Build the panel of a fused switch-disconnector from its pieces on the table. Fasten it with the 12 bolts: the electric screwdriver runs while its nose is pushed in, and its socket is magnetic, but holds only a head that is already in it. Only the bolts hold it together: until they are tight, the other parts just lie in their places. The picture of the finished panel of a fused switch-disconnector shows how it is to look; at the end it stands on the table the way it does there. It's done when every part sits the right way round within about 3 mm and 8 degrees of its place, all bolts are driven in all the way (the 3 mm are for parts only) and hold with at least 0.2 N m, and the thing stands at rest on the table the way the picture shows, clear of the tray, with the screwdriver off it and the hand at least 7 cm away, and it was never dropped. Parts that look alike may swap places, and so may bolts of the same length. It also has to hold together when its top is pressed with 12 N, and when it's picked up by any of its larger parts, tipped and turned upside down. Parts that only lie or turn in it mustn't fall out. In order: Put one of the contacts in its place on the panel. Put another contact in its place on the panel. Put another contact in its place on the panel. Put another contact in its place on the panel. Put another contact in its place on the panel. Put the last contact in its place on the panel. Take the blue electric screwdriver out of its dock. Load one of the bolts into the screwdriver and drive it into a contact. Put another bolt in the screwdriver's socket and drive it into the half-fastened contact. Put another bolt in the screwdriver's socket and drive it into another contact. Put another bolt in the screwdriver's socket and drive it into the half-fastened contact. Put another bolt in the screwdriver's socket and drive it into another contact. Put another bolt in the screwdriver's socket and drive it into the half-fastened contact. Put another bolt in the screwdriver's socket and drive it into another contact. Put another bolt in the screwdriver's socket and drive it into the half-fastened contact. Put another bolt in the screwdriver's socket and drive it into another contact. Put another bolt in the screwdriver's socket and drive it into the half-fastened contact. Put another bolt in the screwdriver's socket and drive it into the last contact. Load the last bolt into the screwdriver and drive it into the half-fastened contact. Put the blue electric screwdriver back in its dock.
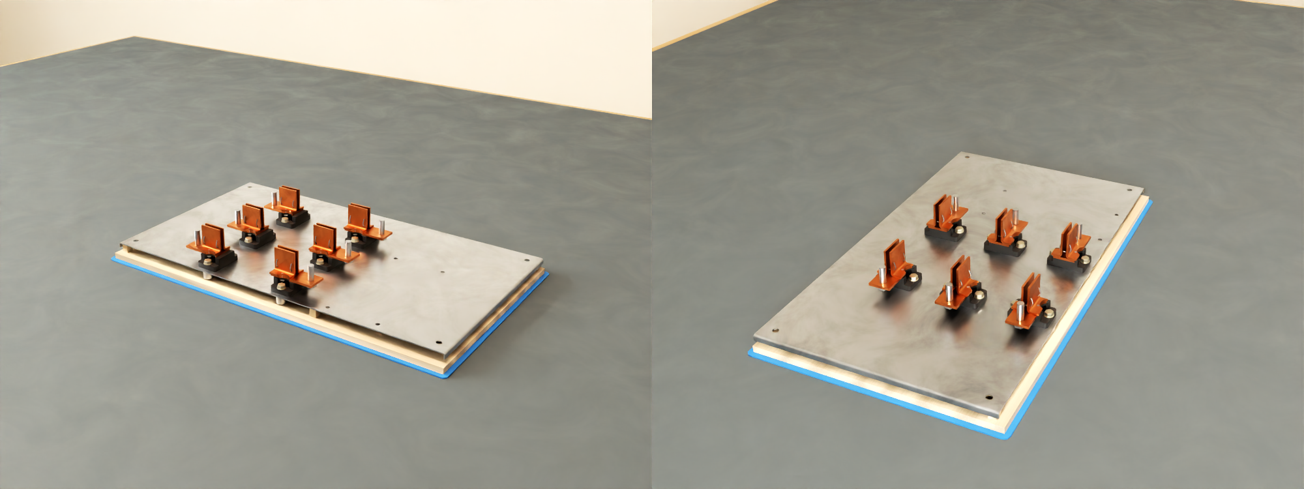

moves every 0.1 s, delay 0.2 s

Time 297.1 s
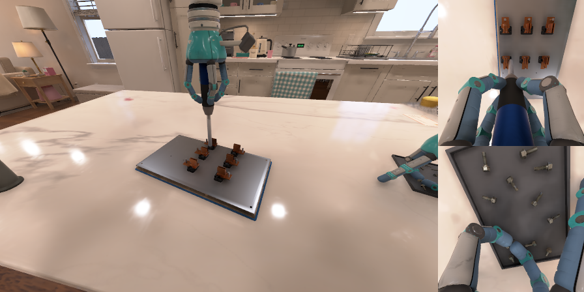C534 R619565309500600500498500400000t500494610i596500608m500507610r407500611e637501239 L494524339501600498533498406023t500519622i518500622m500482621r481500621e430469305

Rt500500499i498500502m500497498r498500498 Li463502469r538502466
Rt500501498i495500504m500496497r500500499 L500497499i463502469r538502466
Rr501500501 Li463502469r538502466
Ri495500504r501500501e502498501 Li463502469r538502466
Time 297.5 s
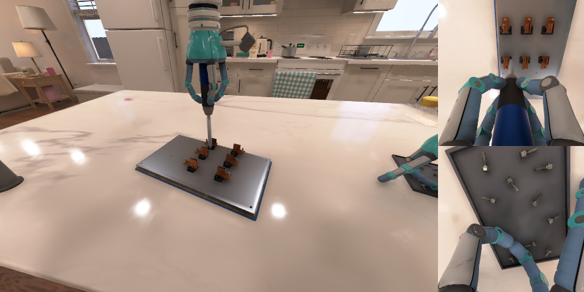C534 R619565309500600500498500400000t500494609i595500610m500506609r408500612e637501239 L494524339501600498533498406023t500519622i518500622m500482621r481500621e430469305

Ri495500504r501500501 Li463502469r538502466
Rt500502499i495500504m500496498r502500502 Li463502469r538502466
Rt500503499i495500504m500495498r503500502 Li463502468r538502466
Ri494500504m500494497r504500503 L499498499i463502468r538502466
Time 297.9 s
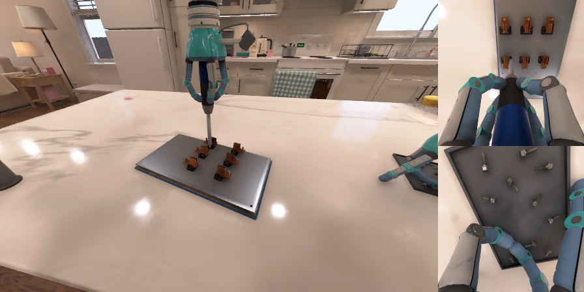C534 R619564309500600500498500400000t500494609i591500613m500506609r408500613e637499239 L493523339501600498533498406023t500519622i518500622m500482621r481500621e430469305

R500502499t500504498r505500504 Li463502469r538502466
R500503499m500494496r505500504 L499500500i463502469r538502466
R500504499i494500504 L499500500i463502468r538502466
Rr506500504 L500500500i463502468r538502466
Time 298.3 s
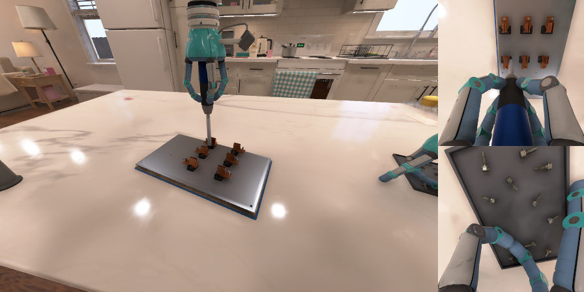C534 R619564309500600500498500400000t500494610i589500614m500506609r410500614e637499239 L493524339501600498533498406023t500519622i518500622m500482621r481500621e429469305

Li463502468r538502466
Li463502468r538502466
R500503499 Li463502468r538502466
R500501499 Li463502468r538502466
R500498499 Li463502468r538502466
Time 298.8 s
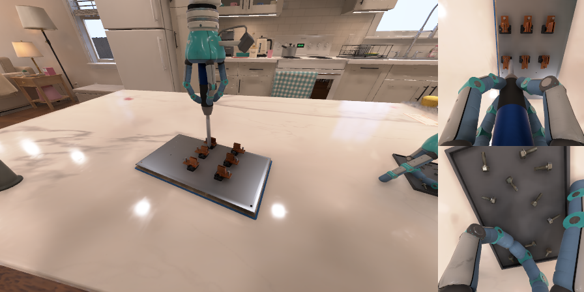C534 R619564309500600500498500400000t500494610i589500614m500506609r410500614e637499240 L493524339501600498533498406023t500519622i518500622m500482621r481500621e430469305

R499495499 Li463502468r538502466
R499493499r506500504 Lt500473482i463502468r538502466
R500494499i494500504r506500504 Li463502468r538502466
R500495500m500493495r505500503 Li463502468r538502466
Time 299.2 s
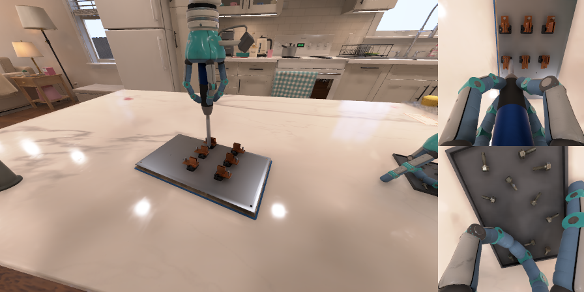C534 R619563309500600500497500400000t500495610i587500616m500506610r414500617e637498239 L493524339501600498533498406023t500519622i518500622m500482621r481500621e429469305

Ri494500503r504500502 Li463502468r538502466
Ri496500503 Li463502468r538502466
Ri495500503r503500501 Li463502468r538502466
Rr503500501 Li463502468r538502466
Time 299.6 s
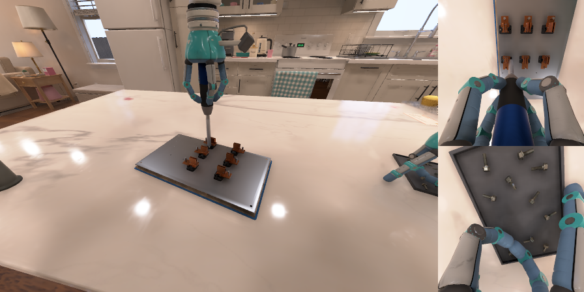C534 R619562309500600500497500400000t500495610i584500618m500506610r420500620e638498239 L493524339501600498533498406023t500519622i518500622m500482621r481500621e429469305

Ri499500501r503500501 Li463502468r538502466
Ri498500501r503500501 Li463502468r538502466
Li463502468r538502466
Ri498500501r502500501 Li463502468r538502466
Ri497500502 Li463502468r538502466
Ri496500503 Li463502468r538502466
Li463502468r538502466
Ri498500501 Li463502468r538502466
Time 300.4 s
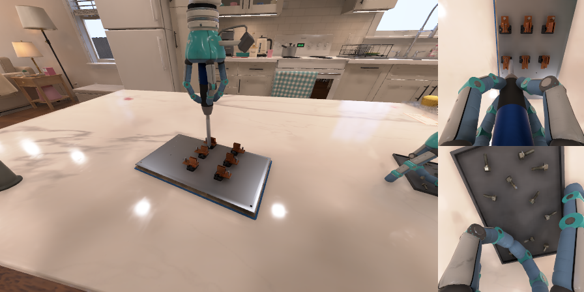C534 R619562309500600500497500400000t500495610i585500617m500506610r424500621e638498239 L493524339501600498533498406023t500519622i518500622m500482621r481500621e429469305

Ri499500500 Li463502468r538502466
L500497499i463502468r538502466
L501497499i463502468r538502466
Li463502468r538502466
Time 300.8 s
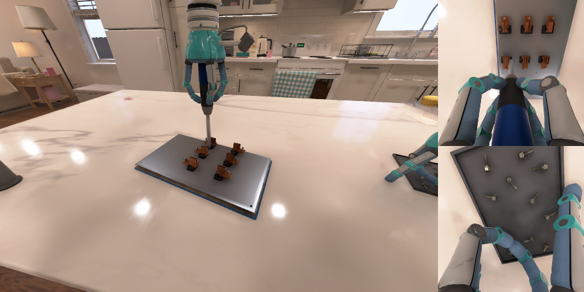C534 R619562309500600500497500400000t500495610i584500618m500506610r424500621e638498239 L493524339501600498533498406023t500519622i518500622m500482621r481500621e429469305

L501497498i463502468r538502466
Li463502468r538502466
L500498499i463502468r538502466
L500498501i463502468r538502466
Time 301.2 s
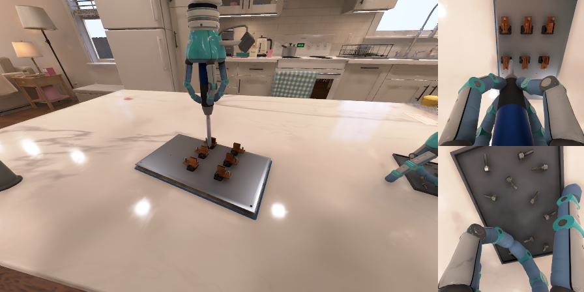C534 R619562309500600500497500400000t500495610i584500618m500506610r424500621e638498239 L493524338501600498533498406023t500519622i518500622m500482621r481500621e430469305

Li463502468r538502466
L499498500i463502468r538502466
L498497499i463502468r538502466
L498497498i463502468r538502466
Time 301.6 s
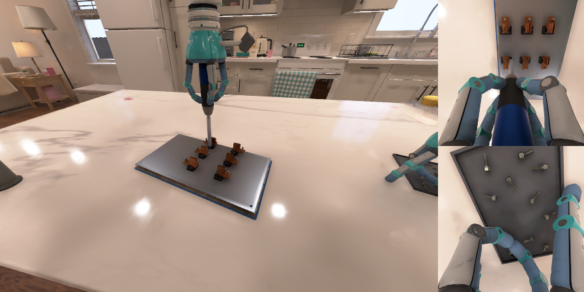C534 R619562309500600500497500400000t500495610i584500618m500506610r424500621e638498239 L493524339501600498533498406023t500519622i518500622m500482621r481500621e430469305

L500498497i463502468r538502466
Li463502468r538502466
L502497498i463502468r538502466
L502498500i463502468r538502466
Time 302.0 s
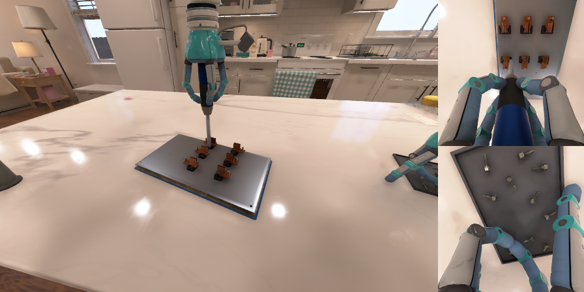C534 R619562309500600500497500400000t500495610i584500618m500506610r424500621e638498239 L493524338501600498533498406023t500518622i518500622m500482621r481500621e429469305

L502498501i463502468r538502466
L500498501i463502468r538502466
L499498501i463502468r538502466
L499498500i463502468r538502466
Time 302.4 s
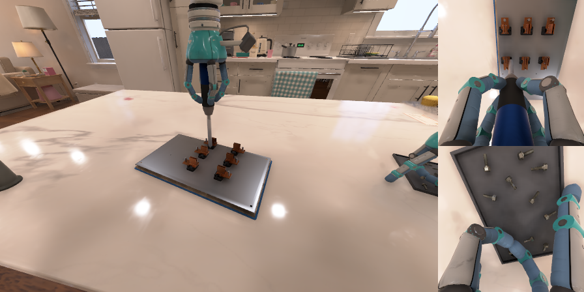C534 R619562309500600500497500400000t500495610i584500618m500506610r424500621e638498239 L494524339501600498533498406023t500519622i518500622m500482621r481500621e430469305

L499498498i463502468r538502466
Li463502468r538502466
Li463502468r538502466
Li463502468r538502466
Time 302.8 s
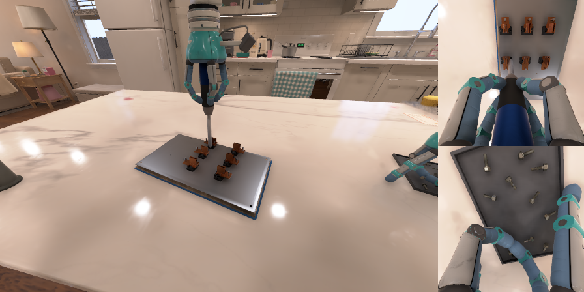C534 R619562309500600500497500400000t500495610i584500618m500506610r424500621e638498239 L493524339501600498533498406023t500518622i518500622m500482621r481500621e429469305

Li463502468r538502466
Li463502468r538502466
Li463502468r538502466
Li463502468r538502466
Li463502468r538502466
Li463502468r538502466
Li463502468r538502466
Li463502468r538502466
Li463502468r538502466
Li463502468r538502466
Li463502468r538502466
Li463502468r538502466
Li463502468r538502466
Li463502468r538502466
Li463502468r538502466
Li463502468r538502466
Li463502468r538502466
L500500499i463502468r538502466
L500501499i463502468r538502466
L500502499i463502468r538502466
Li463502468r538502466
L500502499i463502468r538502466
Li463502468r538502466
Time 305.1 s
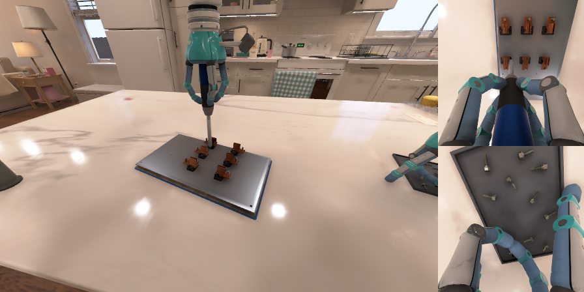C534 R619562309500600500497500400000t500495610i584500618m500506610r424500621e638498240 L493524339501600499533498406023t500518622i518500622m500482621r481500621e430470305

Li463502468r538502466
Li463502468r538502466
Li463502468r538502466
Li463502468r538502466
L500502499i463502468r538502466
Li463502468r538502466
Li463502468r538502466
Li463502468r538502466
Li463502468r538502466
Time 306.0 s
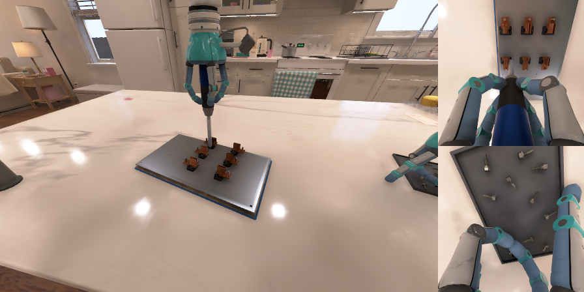C534 R619562309500600500497500400000t500495610i584500618m500506610r424500621e638498240 L494525339501600499533498406023t500518622i518500622m500482621r481500621e430470305

Li463502468r538502466
Li463502468r538502466
Li463502468r538502466
Li463502468r538502466
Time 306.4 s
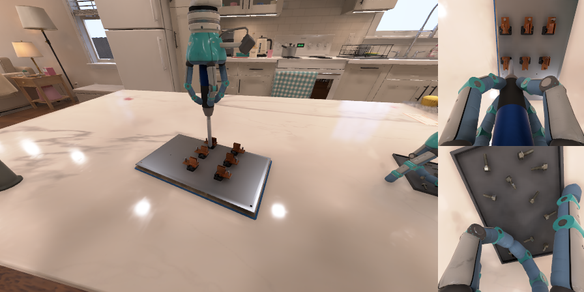C534 R619562309500600500497500400000t500495610i584500618m500506610r424500621e638498240 L494525339501600499533498406023t500518622i518500622m500482621r481500621e430470305

Li463502468r538502466
Li463502468r538502466
Li463502468r538502466
Li463502468r538502466
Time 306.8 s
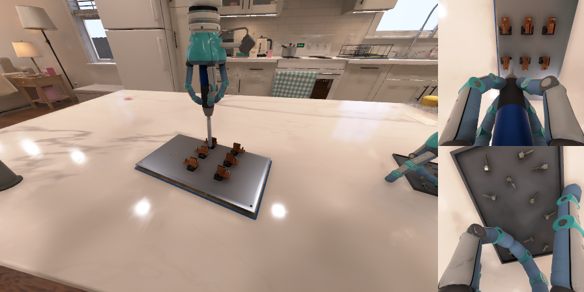C534 R619562309500600500497500400000t500495610i584500618m500506610r424500621e638498240 L494525339501600499533498406023t500518622i518500622m500482621r481500621e430470305

Li463502468r538502466
Li463502468r538502466
Rm500493494 L499502499i463502468r538502466
Li463502468r538502466
Rt500503498 Li463502468r538502466
L500502499i463502468r538502466
Li463502468r538502466
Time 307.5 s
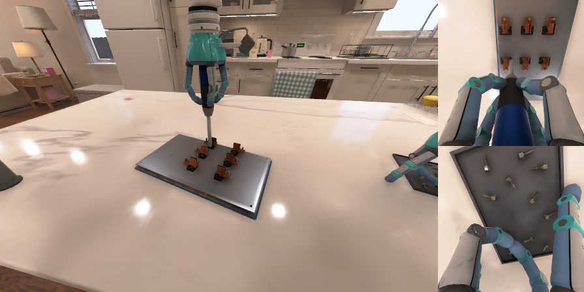C534 R619562309500600500497500400000t500495610i584500618m500506610r424500621e638498240 L493525339501600499533498406023t500518622i518500622m500482621r481500621e429470305

Li463502468r538502466
Li463502468r538502466
Li463502468r538502466
Li463502468r538502466
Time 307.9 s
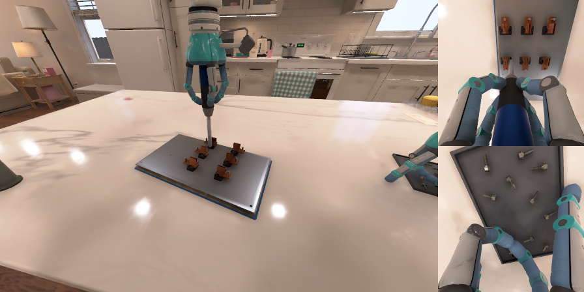C534 R619562309500600500497500400000t500495610i584500618m500506610r424500621e638498240 L494525339501600499533498406023t500518622i518500622m500482621r481500621e430470305

Li463502468r538502466
Li463502469r538502467
L500502499i463502469r538502467
Li463502468r538502466
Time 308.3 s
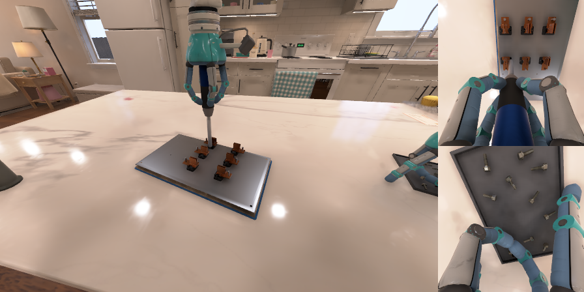C534 R619562309500600500497500400000t500495610i584500618m500506610r424500621e638498240 L494525339501600499533498406023t500518622i518500622m500482621r481500621e430470305

R500498499 L499503499i463502468r538502466
R499496499 Li463502469r538502467
R499494499500501501500 Li463502469r538502467
R499492500500503501500 Li463502469r538502467
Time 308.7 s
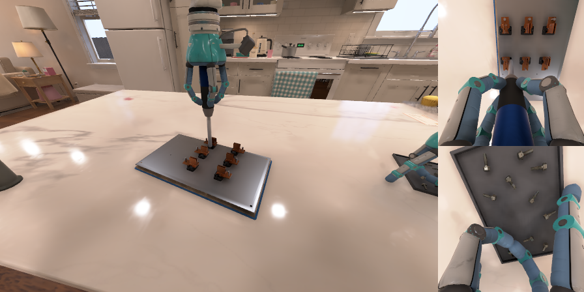C534 R619561309500600500497500400000t500495610i584500618m500506610r424500622e638498239 L493525339501600499533498406023t500518622i518500622m500482621r481500621e429470305

R498491500500505501500 Li463502468r538502466
R496489500500508501500 Li463502469r538502467
R494486499499512501500 L500502499i463502469r538502467
R492484498499516502500 Li463502469r538502467
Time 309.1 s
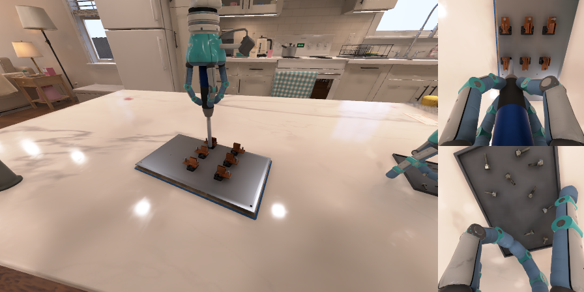C534 R618558309498600500490500400000t500495610i581500620m500506610r424500622e638497239 L493525339502600499533498406023t500518622i518500622m500482621r481500621e429470305

R489483499498519503500 Li463502469r538502467
R487483498497522504500 Li463502469r538502467
R484482498497523506500 L499503499i463502469r538502467
R482482498497522507500 Li463502469r538502467
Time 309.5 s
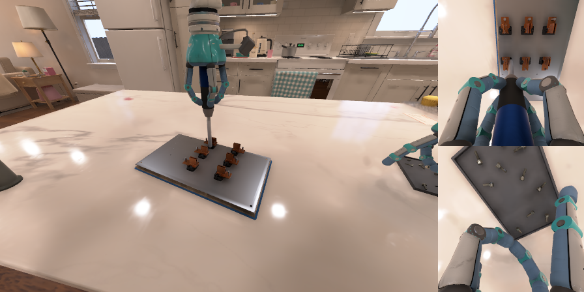C534 R613552309494600498463496407000t500495610i581500620m500506610r425500622e638496240 L493525339501600499533498406023t500519622i518500622m500482621r481500621e430470305

R480484498497519508500 Li463502469r538502467
R478486497498514509500 Li463502469r538502467
R477488497498508511500 Li463502469r538502467
R476491497499501513500 L500502499i463502469r538502467
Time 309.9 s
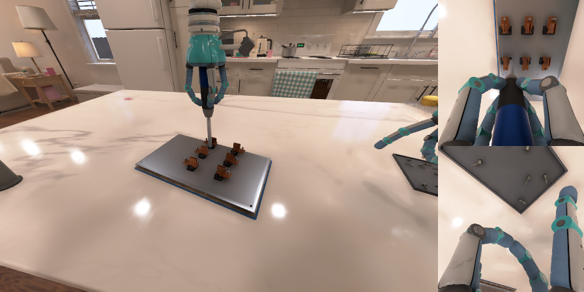C534 R603545308480598498439485422000t500495610i581500620m500506610r425500622e638497240 L493525339502600499533498406023t500518622i518500622m500482621r481500621e429470305

R476493497501495513500 Li463502469r538502467
R477495496503491514500 Li463502469r538502467
R476496496505487515500 Li463502469r538502467
R475497497506484516500 L500503499i463502469r538502467
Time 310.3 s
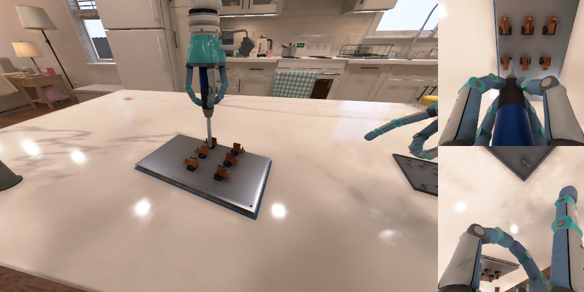C534 R594542307463593497447476418000t500495610i581500620m500506610r425500622e637500239 L493526339501600498533498406023t500519622i518500622m500482621r481500621e430470305

R474497498507483517500 Li463502469r538502467
R474498497509483517500 Li463502469r538502467
R474497497510484517500 Li463502469r538502467
R473497497510485516500 Li463502469r538502467
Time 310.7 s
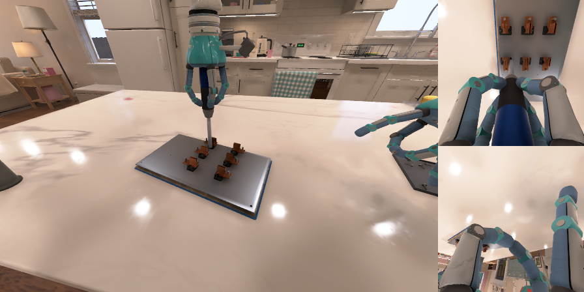C534 R582542306443582495475477406000t500495610i581500620m500506610r425500622e634506239 L494526339501600498533498406023t500519622i518500622m500482621r481500621e430470305

R473497497510486515500 Li463502469r538502467
R472496496510488514500 Li463502469r538502467
R472495496508490512500 Li463502469r538502467
R472494497507492510500 Li463502469r538502467
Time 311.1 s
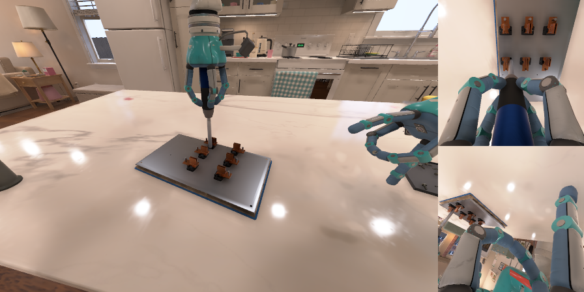C534 R570540304427568492499488401000t500495610i581500620m500506610r425500622e629513239 L494526339501600498534498406023t500519622i518500622m500482621r481500621e430470305

R474494497506494508500 Li463502468r538502467
R477494497505495506500 Li463502468r538502467
R480495497503497504500 Li463502469r538502467
R484495498502498503500 Li463502469r538502467
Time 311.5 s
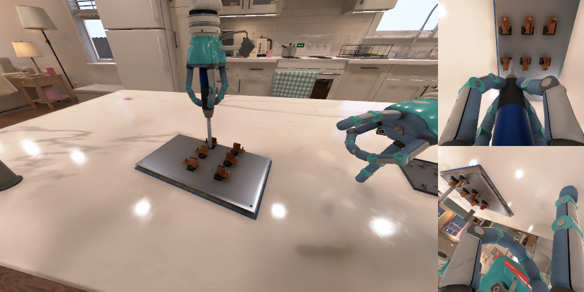C534 R559538303420559490511498401000t500495610i582500620m500506610r425500622e625518240 L494526339501600498533498406023t500519622i518500622m500482621r481500621e430470305

R487495498 Li463502469r538502467
R490495499 Li463502468r538502467
R492497499 Li463502468r538502467
R495498499 Li463502468r538502467
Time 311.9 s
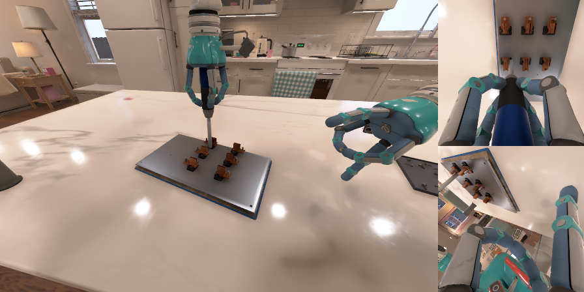C534 R553537302419557490512500401000t500495610i582500620m500506610r425500622e623520241 L494526339501600498533498406023t500519622i518500622m500482621r481500621e430470305

R497498499m500492494 Li463502469r538502467
Li463502469r538502467
Li463502468r538502467
R500498500 Li463502468r538502467
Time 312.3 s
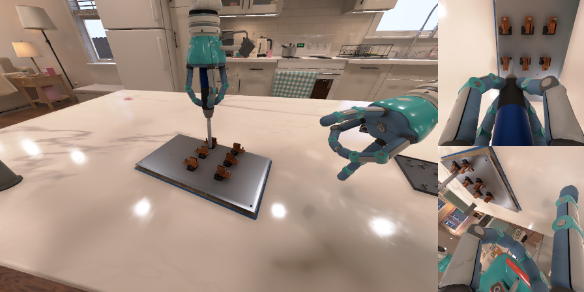C534 R551536302419557490512500401000t500495610i582500620m500506610r425500622e622520242 L494526339501600498533498406023t500519622i518500622m500482621r481500621e430470305

Li463502468r538502467
Li463502469r538502467
Li463502469r538502467
Li463502468r538502467
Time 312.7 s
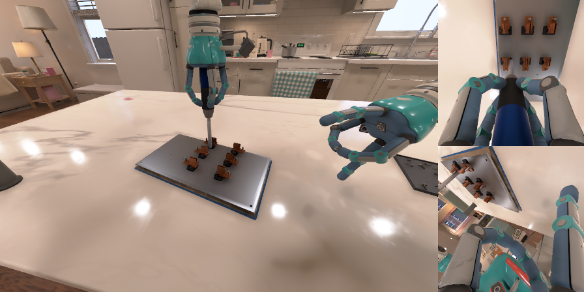C534 R551536302419557490512500401000t500495610i582500619m500506610r425500622e622520242 L494526339501600498533498406023t500519622i518500622m500482621r481500621e430470305

Li463502468r538502467
Li463502468r538502467
L499503499t500475484i465502472m500534472r535502471
L499504498501500501500t500488494i482501490m500518490r519501490
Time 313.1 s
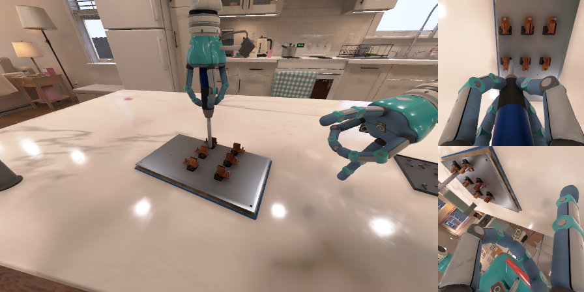C534 R551536302419557490512500401000t500495610i582500619m500506610r425500622e622520242 L494526339501600498533498406023t500519622i518500622m500482621r481500621e430470305

L500506498t500501500i500500501m500500501r500500501
L500506498501500501500t500502500i501500500m500499500r499500500
Lm500499500r500500501
Lt500486494i481500490m500519490r520500490
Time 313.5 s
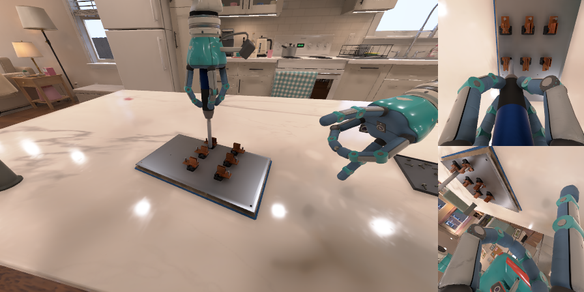C534 R551536302419557490512500401000t500495610i582500619m500506610r425500622e622520242 L494526338501600500533500406027t500521622i520500623m500480622r479500622e430470305

Lt500475485i466500476m500534477r534500477
Lt500470479i460500466m500540467r541500466
Li461500467r540500466
hold
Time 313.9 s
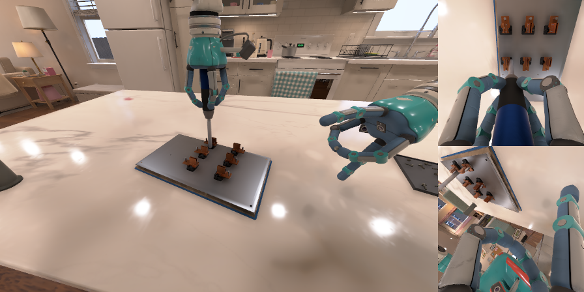C534 R551536302419557490512500401000t500495610i582500619m500506610r425500622e622520242 L494526339501600500533500406023t500519622i518500621m500482621r481500622e430470305

Lm500538468
hold
L499504499
L499502499
L500499499
L500492499
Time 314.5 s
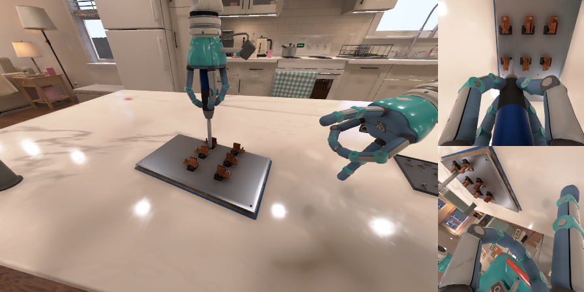C534 R551536302419557490512500401000t500495610i582500619m500506610r425500622e622520242 L494526339501600500533500406023t500519622i518500621m500482621r481500622e430470305

L501484498499499499500
L506474495499497496500
L511467491498495493500
L517469486496492490500
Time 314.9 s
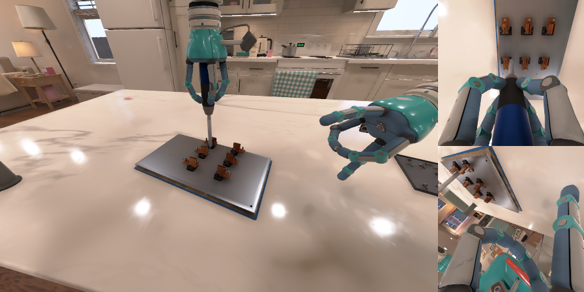C534 R551536302419557490512500401000t500495610i582500619m500506610r425500622e622520241 L495521337503600499535498406023t500519622i518500621m500482621r481500622e429468305

L522474483494489487500
L528475479492486483500
L532476476490485480500
L534478474488484480500
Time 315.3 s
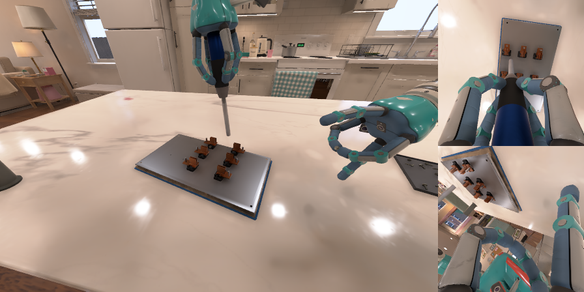C534 R551536302419557490512500401000t500495610i583500619m500506610r425500622e622520241 L505509331523597493547483414023t500519622i518500621m500482621r481500622e427466305

L533480474488485481500
L529484475489488484500
L524489476491491488500
L518494478494494492500
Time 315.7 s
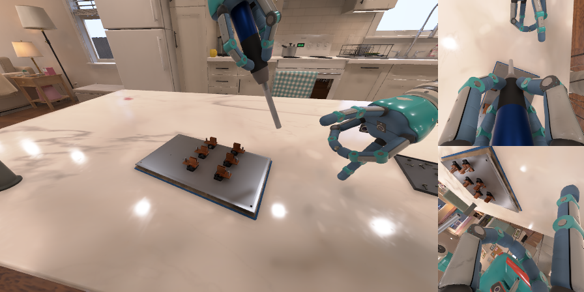C534 R551536302419557490512500401000t500495610i583500619m500506610r425500622e622520241 L519502320550585485556455430023t500519622i518500621m500482621r481500622e426472305

L513499479497497495500
L509501482498499497500
L506502486
R500498499 L503501490
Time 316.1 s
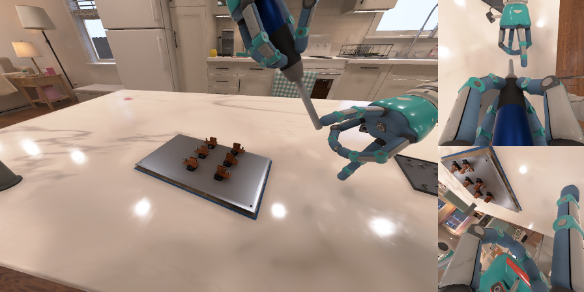C534 R551536302419557490512500401000t500495610i583500619m500506610r425500622e622520242 L526501310558579482555445437023t500519622i518500621m500482621r481500622e426475304

L501500494
L500499497
Lr540500466
L500498499t500472480
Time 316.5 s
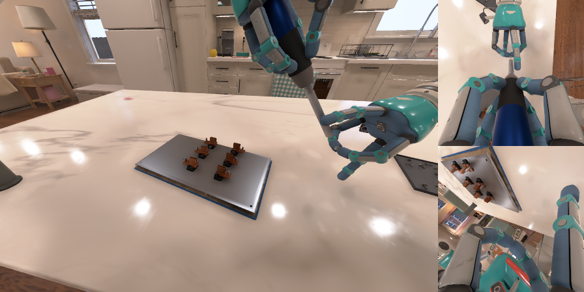C534 R551536302419557490512500401000t500495610i583500619m500506610r425500622e622520241 L527502308558579482555445437023t500519622i518500621m500482621r481500622e427476304

L500498498i461500468
Rt500503499
Lr540500465
hold
Rt500503498m500492493
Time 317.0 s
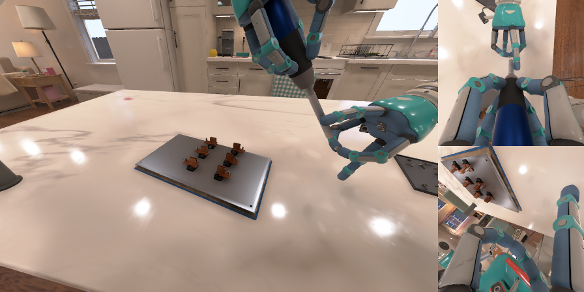C534 R551536302419557490512500401000t500495610i583500619m500506610r425500622e622520241 L527503308558579482555445437023t500519622i518500622m500482621r481500622e427476304

hold
hold
hold
hold
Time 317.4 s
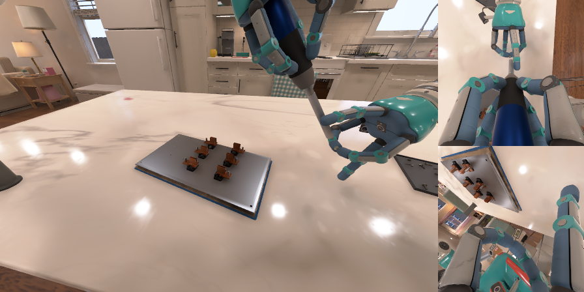C534 R551536302419557490512500401000t500495610i583500619m500506610r425500622e622520241 L527503308558579482555445437023t500519622i518500622m500482621r481500622e427476304

hold
hold
hold
hold
hold
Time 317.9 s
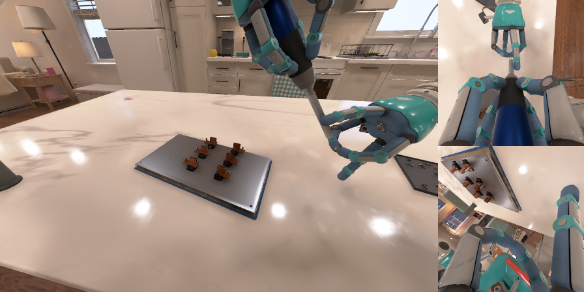C534 R551536302419557490512500401000t500495610i583500619m500506610r425500622e622520241 L527503308558579482555445437023t500519622i518500622m500482621r481500622e427476304

hold
hold
hold
hold
